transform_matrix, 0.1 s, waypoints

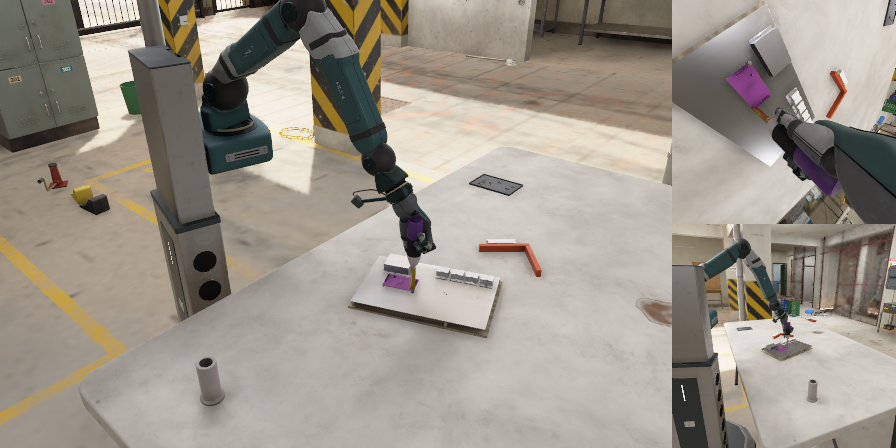R 275 -562 150, -29 -79 -54, 80 11 -59, 0, tips 71 93 77, 22 45 83, 5 40 72. Base. Camera -382 -1406 815, 41 78 -48, 87 -49 -4
matrix: -0.523 0.803 -0.286 0.275 0.604 0.113 -0.789 -0.562 -0.601 -0.586 -0.544 0.150; gripper: 0.000; thumb: 0.071 0.093 0.077; index: 0.022 0.045 0.083; middle: 0.005 0.040 0.072
base: 0.000 0.000 0.000

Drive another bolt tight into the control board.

matrix: -0.522 0.806 -0.280 0.274 0.603 0.117 -0.789 -0.562 -0.603 -0.581 -0.547 0.148; thumb: 0.064 0.096 0.079; index: 0.022 0.045 0.078; middle: 0.005 0.042 0.065
base: 0.000 0.000 0.001
